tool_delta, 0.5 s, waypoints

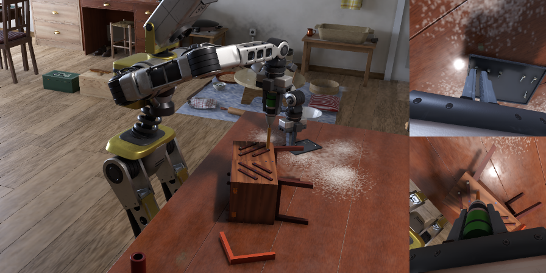R 238 580 1511, 0 100 0, 78 0 -63, 37. L 383 866 1838, 0 100 0, 89 0 46, 9. Base. Camera 885, 1 41 91, 100 -2 0

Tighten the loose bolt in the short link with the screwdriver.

R501501503500500531463 L500500504500500502501 B499500500
